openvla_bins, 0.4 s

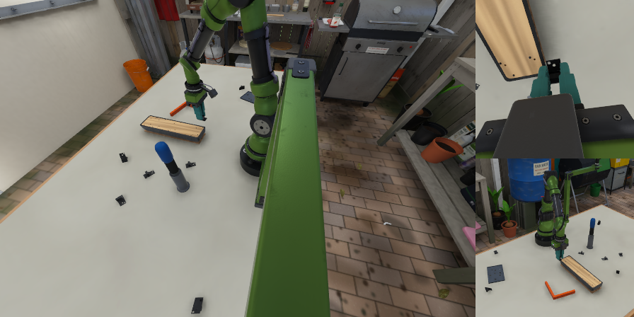R -170 -199 727, -1 61 79, 31 -75 58, 17. Camera 540, 0 -62 -78

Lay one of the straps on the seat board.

120 147 119 128 124 123 0
